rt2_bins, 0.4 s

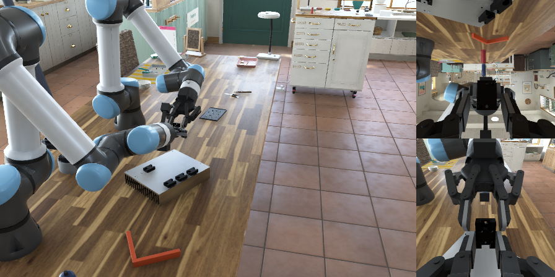R 432 -20 218, 1 94 -34, 100 -1 2, 24. L 430 29 228, 0 -94 -34, 100 0 1, 40. Camera 802 -1122 781, -20 87 -46, 97 22 0

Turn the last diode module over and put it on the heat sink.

0 128 128 128 128 128 128 213 128 134 130 128 128 128 136
